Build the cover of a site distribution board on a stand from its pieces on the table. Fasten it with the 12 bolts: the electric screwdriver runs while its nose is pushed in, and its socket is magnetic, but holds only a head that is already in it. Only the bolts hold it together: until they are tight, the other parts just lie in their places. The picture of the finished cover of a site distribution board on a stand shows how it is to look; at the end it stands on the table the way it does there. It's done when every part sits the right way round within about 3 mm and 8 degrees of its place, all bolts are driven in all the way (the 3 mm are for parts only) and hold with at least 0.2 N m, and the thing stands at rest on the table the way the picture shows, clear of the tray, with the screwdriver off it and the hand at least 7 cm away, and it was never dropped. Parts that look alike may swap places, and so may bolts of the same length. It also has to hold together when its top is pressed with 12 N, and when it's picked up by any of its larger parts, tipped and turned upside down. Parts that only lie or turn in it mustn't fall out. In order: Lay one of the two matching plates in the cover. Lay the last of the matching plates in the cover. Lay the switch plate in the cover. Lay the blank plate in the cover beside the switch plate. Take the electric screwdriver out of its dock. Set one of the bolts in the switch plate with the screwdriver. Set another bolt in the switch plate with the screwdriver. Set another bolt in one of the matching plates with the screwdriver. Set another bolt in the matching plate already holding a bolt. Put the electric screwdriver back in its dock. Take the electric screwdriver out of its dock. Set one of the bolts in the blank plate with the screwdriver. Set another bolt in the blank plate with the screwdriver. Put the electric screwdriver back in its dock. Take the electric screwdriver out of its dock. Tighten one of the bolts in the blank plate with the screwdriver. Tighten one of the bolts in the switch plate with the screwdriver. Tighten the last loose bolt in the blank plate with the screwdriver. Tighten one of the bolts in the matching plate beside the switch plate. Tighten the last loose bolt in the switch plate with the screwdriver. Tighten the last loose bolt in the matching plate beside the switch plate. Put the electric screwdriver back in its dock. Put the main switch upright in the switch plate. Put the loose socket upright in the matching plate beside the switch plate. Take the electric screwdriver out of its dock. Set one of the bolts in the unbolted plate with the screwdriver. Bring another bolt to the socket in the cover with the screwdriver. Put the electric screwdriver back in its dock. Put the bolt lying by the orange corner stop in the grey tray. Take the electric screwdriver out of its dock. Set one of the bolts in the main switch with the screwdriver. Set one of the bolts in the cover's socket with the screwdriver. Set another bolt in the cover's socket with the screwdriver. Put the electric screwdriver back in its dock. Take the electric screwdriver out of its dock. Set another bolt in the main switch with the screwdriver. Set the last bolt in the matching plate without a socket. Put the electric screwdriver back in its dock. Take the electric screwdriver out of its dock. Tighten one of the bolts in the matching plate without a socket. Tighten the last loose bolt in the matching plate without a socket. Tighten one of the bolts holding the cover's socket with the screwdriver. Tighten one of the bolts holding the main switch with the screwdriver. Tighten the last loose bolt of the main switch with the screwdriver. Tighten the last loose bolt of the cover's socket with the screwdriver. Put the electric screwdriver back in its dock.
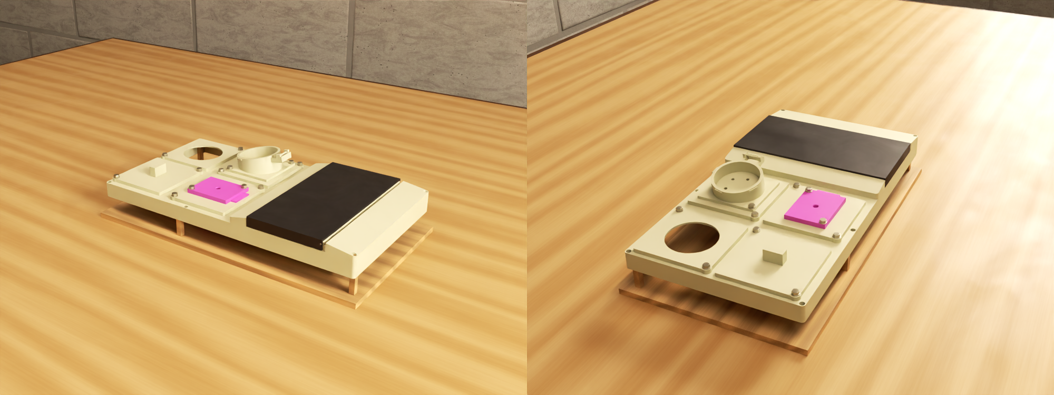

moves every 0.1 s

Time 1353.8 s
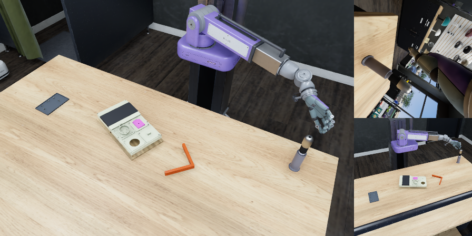C545 R638711445451532419587515454000t564596580i524589610m505593616r487587610l467576596e620684515

R499527500e501535499
R499523500e501531499
R499518500e501526499
R500510500e501519499
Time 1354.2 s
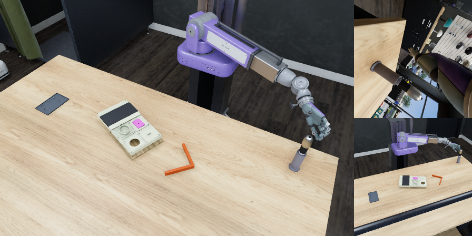C545 R638721444451532419587515454000t564596580i524589610m505593616r487587610l467576596e620694515

R500504500e501512499
R499500501e501507500
hold
hold
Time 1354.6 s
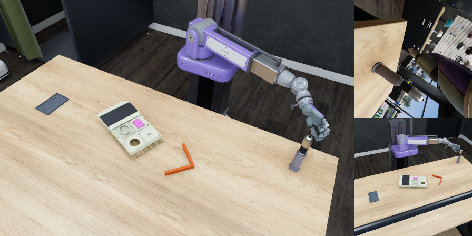C545 R638721445451532419587515454000t564596580i524589610m505593616r487587610l467576596e620696516

hold
hold
hold
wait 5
R498499499
